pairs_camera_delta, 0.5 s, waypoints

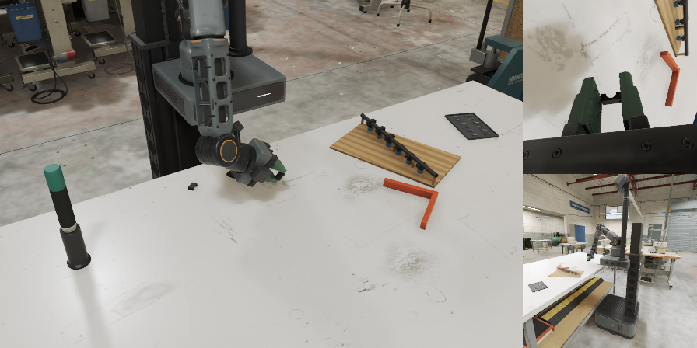R 32 -8 1181, 66 23 72, 62 -70 -35, 23. Base. Camera 732, -1 -82 -57

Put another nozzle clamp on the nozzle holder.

position x=+65 y=-19 z=+23 rotation rx=-15.9 ry=-18.4 rz=-22.6 grip=-23 | base forward=+0 left=+0 turn_left=+0.0
